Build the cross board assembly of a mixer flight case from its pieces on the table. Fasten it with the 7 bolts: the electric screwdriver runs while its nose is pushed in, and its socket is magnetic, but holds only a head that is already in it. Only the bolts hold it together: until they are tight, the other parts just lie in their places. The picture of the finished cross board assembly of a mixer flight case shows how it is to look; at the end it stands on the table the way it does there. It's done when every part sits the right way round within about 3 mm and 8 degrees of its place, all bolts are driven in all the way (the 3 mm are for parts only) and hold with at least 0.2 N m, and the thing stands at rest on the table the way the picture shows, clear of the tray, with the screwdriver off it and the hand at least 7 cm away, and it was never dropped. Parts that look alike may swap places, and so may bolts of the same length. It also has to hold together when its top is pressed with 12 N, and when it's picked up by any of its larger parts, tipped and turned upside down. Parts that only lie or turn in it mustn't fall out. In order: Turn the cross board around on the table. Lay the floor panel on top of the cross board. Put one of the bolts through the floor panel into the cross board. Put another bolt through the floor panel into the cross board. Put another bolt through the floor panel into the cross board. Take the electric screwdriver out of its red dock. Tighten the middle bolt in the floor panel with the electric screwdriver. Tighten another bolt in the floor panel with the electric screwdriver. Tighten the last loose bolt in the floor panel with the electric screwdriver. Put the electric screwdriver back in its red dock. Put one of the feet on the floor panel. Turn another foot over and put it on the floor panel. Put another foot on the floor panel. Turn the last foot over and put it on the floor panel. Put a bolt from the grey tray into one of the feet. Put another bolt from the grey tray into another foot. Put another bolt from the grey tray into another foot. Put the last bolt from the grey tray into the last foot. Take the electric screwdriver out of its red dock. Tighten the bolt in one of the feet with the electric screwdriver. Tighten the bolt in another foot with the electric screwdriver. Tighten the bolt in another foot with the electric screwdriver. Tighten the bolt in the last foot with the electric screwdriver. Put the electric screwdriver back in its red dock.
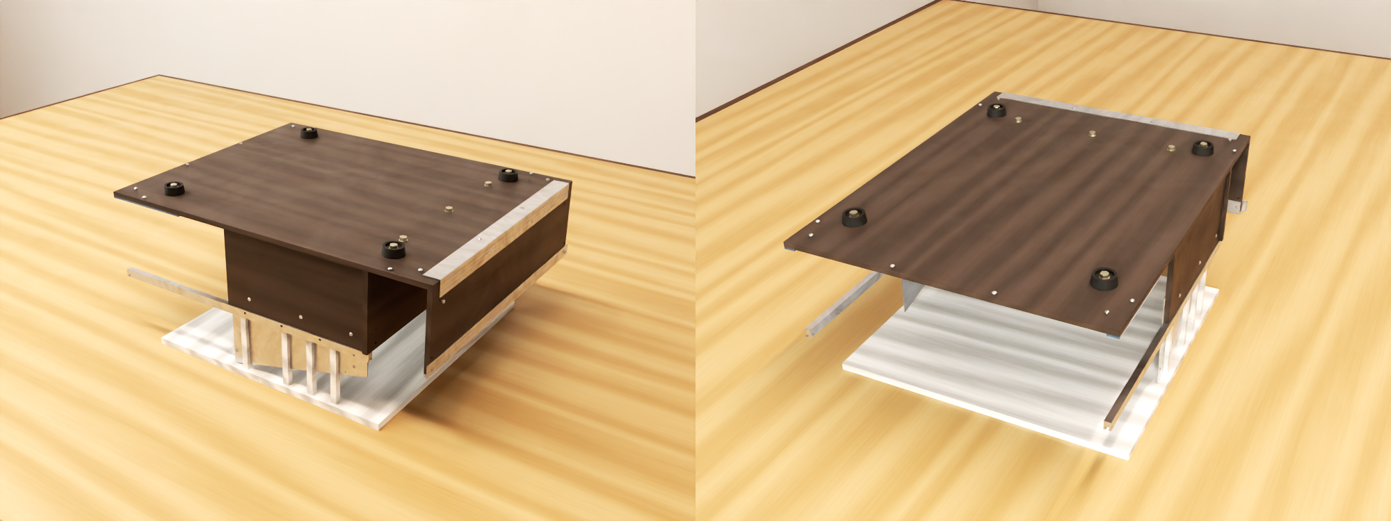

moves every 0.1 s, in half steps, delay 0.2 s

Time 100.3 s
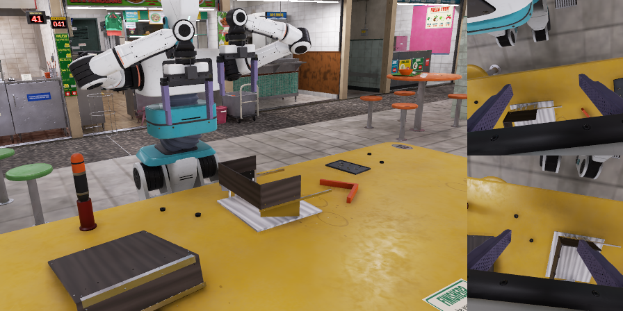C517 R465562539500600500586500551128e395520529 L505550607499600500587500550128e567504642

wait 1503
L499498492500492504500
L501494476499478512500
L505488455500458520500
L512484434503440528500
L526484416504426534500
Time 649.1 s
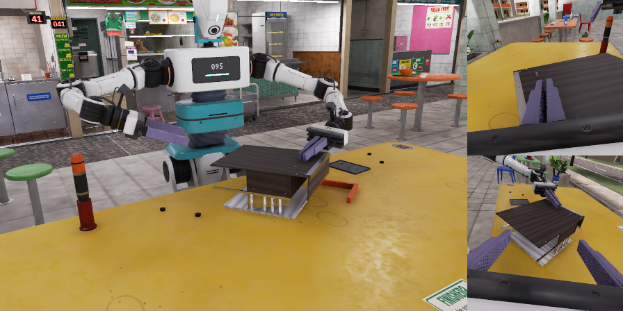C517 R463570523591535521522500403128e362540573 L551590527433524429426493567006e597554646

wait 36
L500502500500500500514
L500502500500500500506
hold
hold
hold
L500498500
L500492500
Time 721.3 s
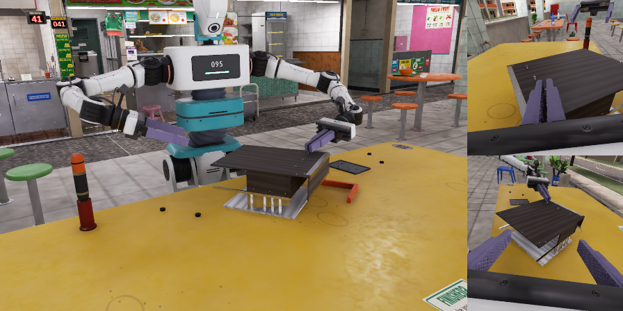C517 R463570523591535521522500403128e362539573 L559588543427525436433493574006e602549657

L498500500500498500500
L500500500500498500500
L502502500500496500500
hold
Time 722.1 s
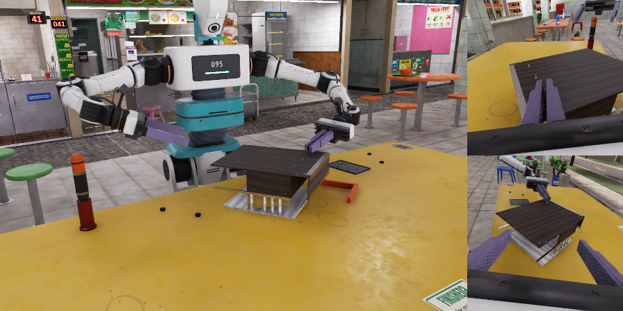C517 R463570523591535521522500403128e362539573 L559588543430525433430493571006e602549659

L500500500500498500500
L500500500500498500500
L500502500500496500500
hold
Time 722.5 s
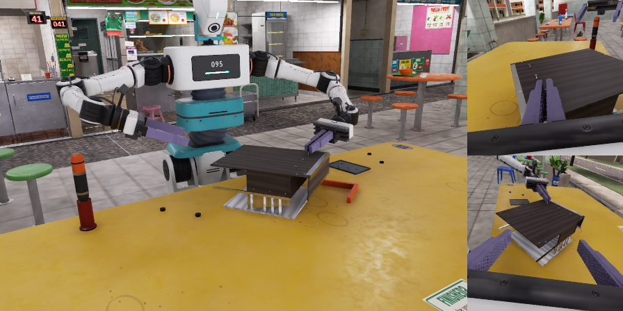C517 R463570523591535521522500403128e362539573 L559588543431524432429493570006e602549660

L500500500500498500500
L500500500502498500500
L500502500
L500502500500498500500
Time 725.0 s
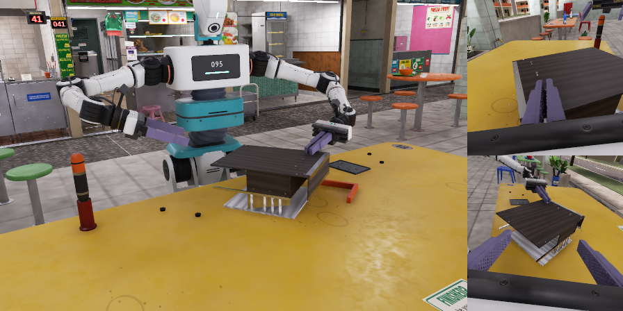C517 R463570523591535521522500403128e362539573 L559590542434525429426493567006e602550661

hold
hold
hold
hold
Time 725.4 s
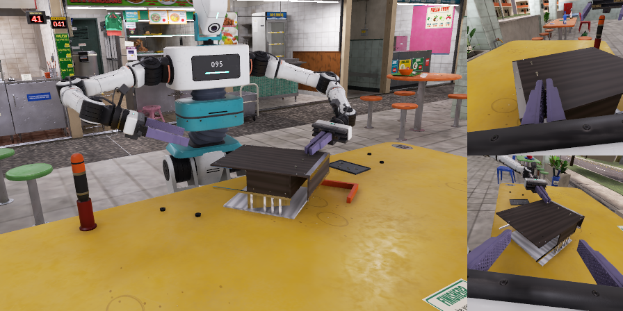C517 R463570523591535521522500403128e362539573 L559590542434525429426493567006e602550661

hold
hold
hold
hold
hold
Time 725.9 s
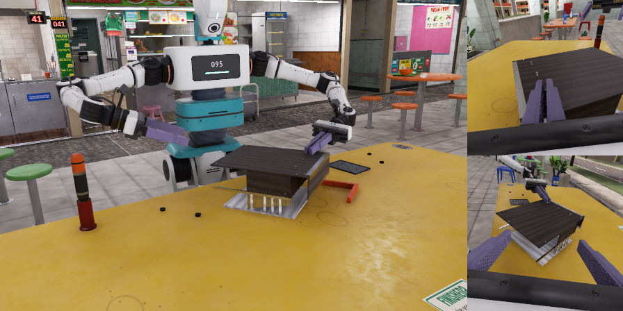C517 R463570523591535521522500403128e362539573 L559590542434525429426493567006e602550661

hold
hold
hold
hold
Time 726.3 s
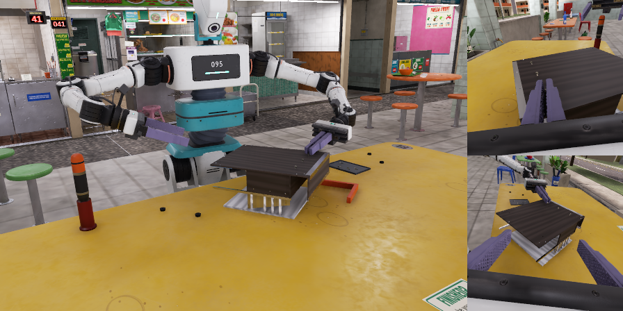C517 R463570523591535521522500403128e362539573 L559590542434525429426493567006e602550661

hold
hold
hold
hold
hold
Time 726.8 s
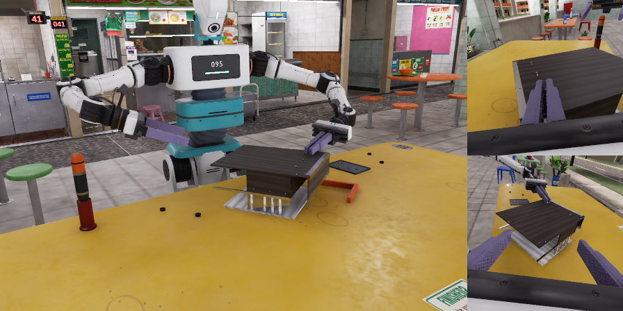C517 R463570523591535521522500403128e362539573 L559590542434525429426493567006e602550661

hold
hold
hold
hold
hold
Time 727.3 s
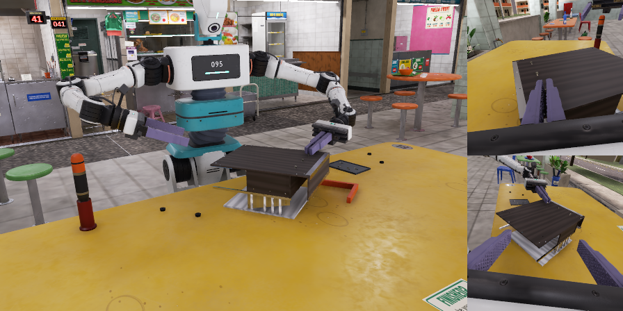C517 R463570523591535521522500403128e362539573 L559590542434525429426493567006e602550661

hold
hold
hold
hold
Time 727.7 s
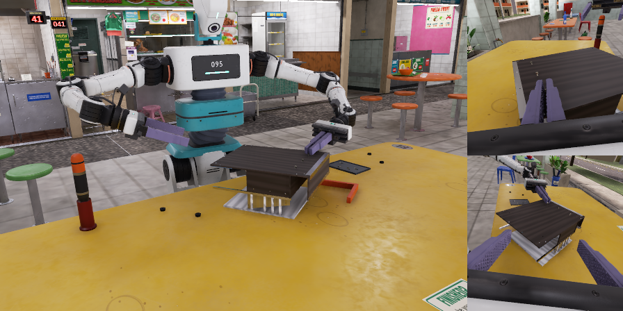C517 R463570523591535521522500403128e362539573 L559590542434525429426493567006e602550661

hold
hold
hold
hold
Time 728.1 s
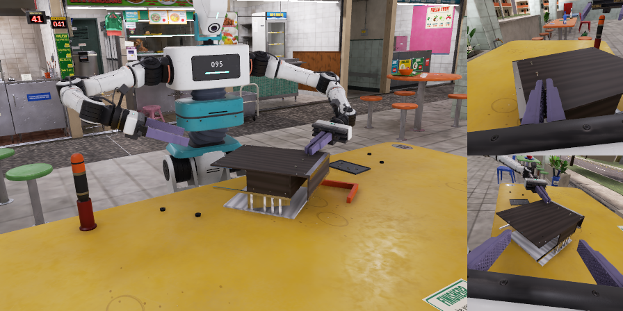C517 R463570523591535521522500403128e362539573 L559590542434525429426493567006e602550661

hold
hold
hold
hold
hold
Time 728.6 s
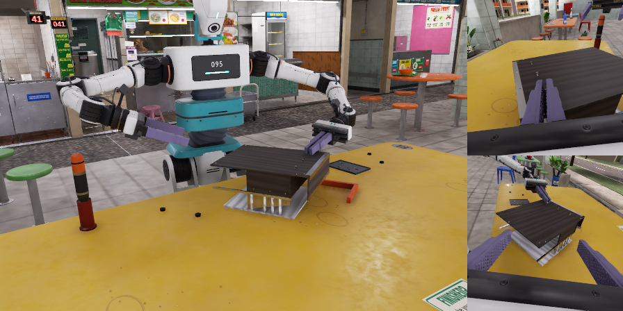C517 R463570523591535521522500403128e362539573 L559590542434525429426493567006e602550661

L500502500500500500514
L500502500500500500506
hold
hold
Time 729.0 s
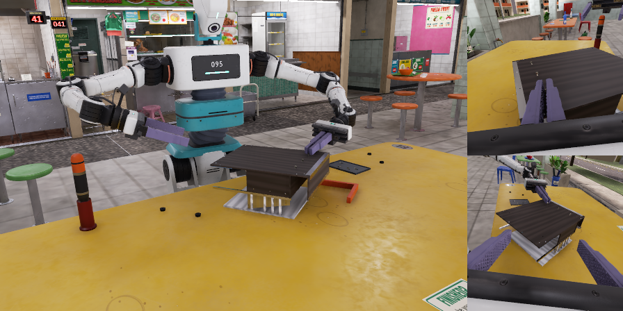C517 R463570523591535521522500403128e362539573 L559590542434524429426493567006e602550661

hold
hold
R498494500500502500460 L500494498
R496482498500504502460 L498482500
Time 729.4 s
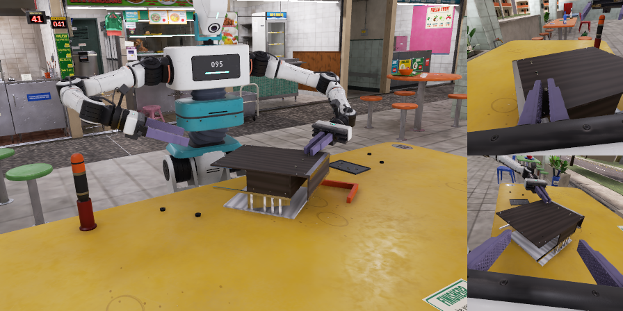C517 R463570523591535521522500403128e362539573 L559590542434525429426493567012e602550661

R486464498501508506460 L505472509e509476509
R473446495503512510500 L517468522500502500500
R457446491503514510460 L527464539502506496500
R438460489501514508472 L539464558501510492500
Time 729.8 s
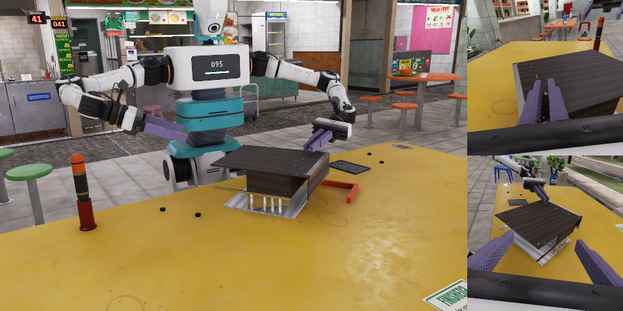C517 R461566523591537518519501402107e360537575 L559587543434525429426493567012e603547662

R424478487501516510500 L546466569501512492540
R419486483504524514500 L549470575501514492540
R415492482504528516500 L549472577503514492540
R407498481504528516500 L549470577503512492540
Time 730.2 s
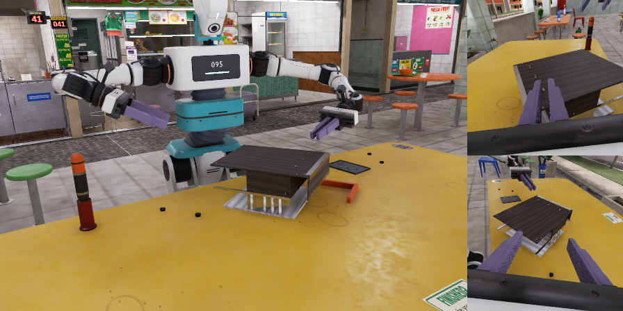C517 R449557520590544508507503400076e354530582 L567579554431528433430496571012e606540671

R401502481504528514500 L545472571501512494540
R399504482504528514500 L540474564501512494540
R399504482503528512500e483482546 L532480551502510496540
R399506482501528512500 L522486534500506498540
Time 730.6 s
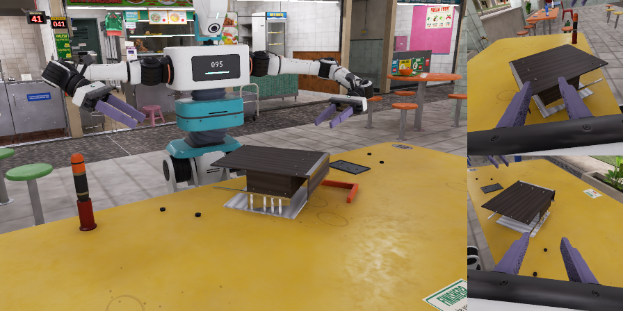C517 R431556517585552493488505401060e348523594 L576574569428533439435499576052e606535681

R397508478501530512500 L512494517500504498540
R399512478501532512500 L505498507
R407516479501530512500
R417522482501526510500
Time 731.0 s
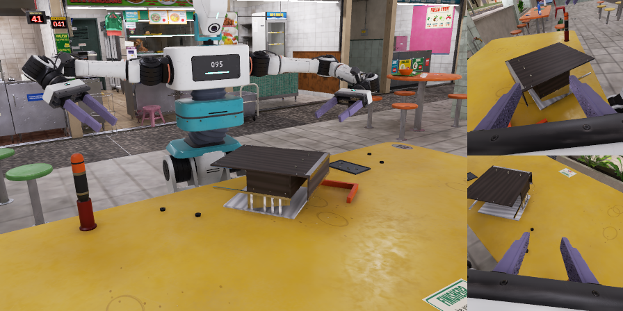C517 R406557512575561474464505407060e345519604 L583570579426536444440500580092e606533685

R430536484501522506500
R436556485499522506500
R452566488499524506500
R473564491499522506500
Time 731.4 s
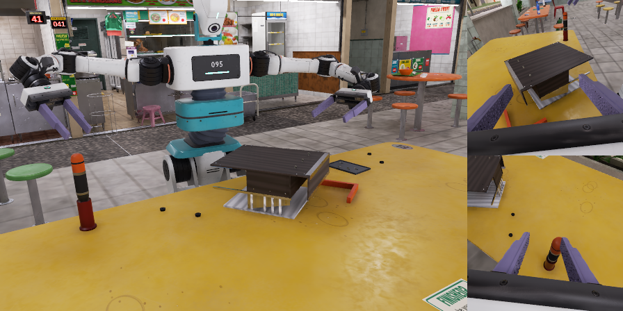C517 R388563508564565460446503416060e344515610 L583570579425536444440500580128e606533685

R491556491498516504500
R501548490500508502500
R507538487
R511528487
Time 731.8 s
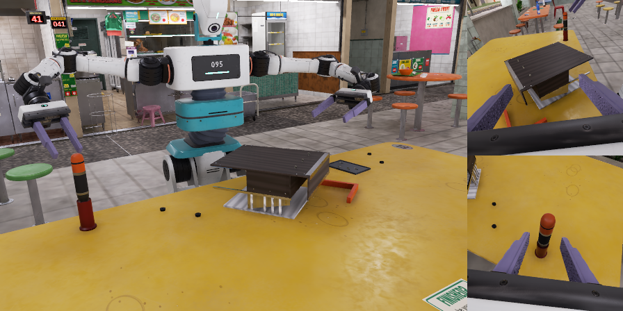C517 R381576506555567451433500425060e344515613 L583570579425536444440500580128e606533685

R511516491
hold
hold
hold
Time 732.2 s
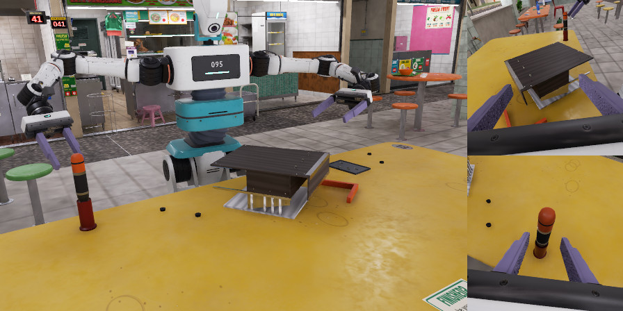C517 R383582503555567450433500426060e344516609 L583570579425536444440500580128e606533685

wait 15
R502502498
R507510493
R514520486
R522530481
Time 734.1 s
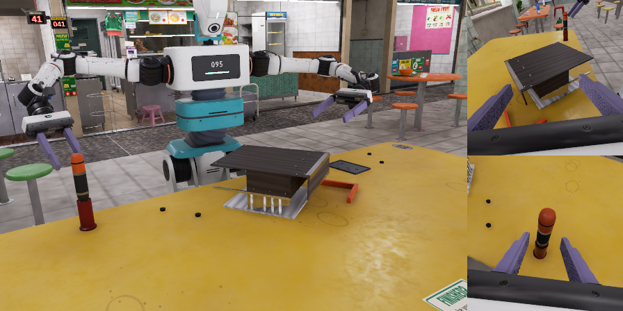C517 R383582503555567450433500426060e344516609 L583570579425536444440500580128e606533685

R527536477
R529538474
R529536474
R524530479
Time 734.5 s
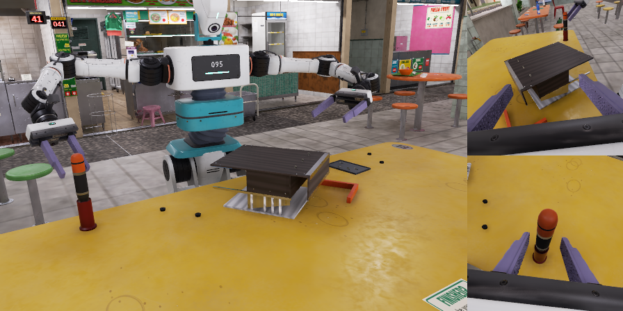C517 R388588499555567450433500426060e345519604 L583570579425536444440500580128e606533685

R518522484
R513516488
R509512491
R507508495
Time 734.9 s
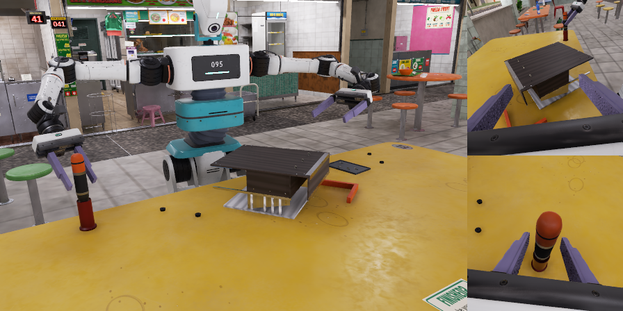C517 R393595494555567451433500426060e347522598 L583570579425536444440500580128e606533685

R506506497
R504504498
R502504498
hold
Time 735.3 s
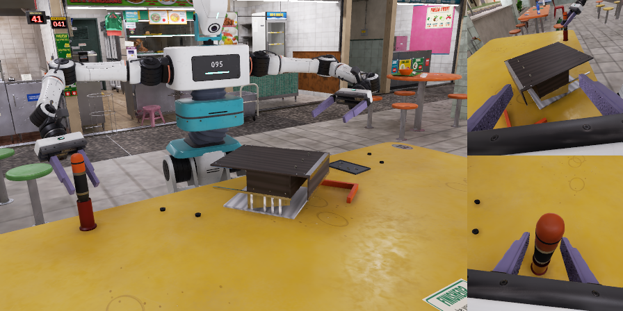C517 R395597493555567450433500426060e347524596 L583570579425536444440500580128e606533685

hold
R500500500500502500460
R500500500500500500460
R500498500500500500460
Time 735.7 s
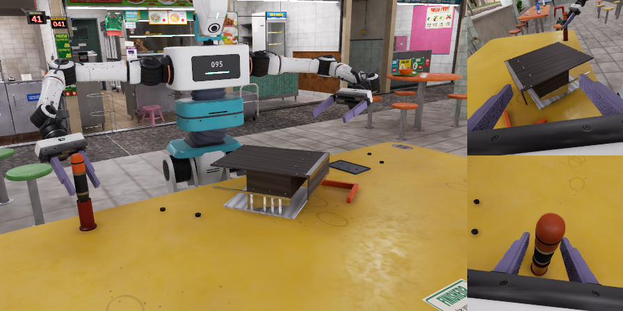C517 R395597493555567450433500426060e347524595 L583570579425536444440500580128e606533685

hold
R500500500500500500460
R500500500500500500465
hold
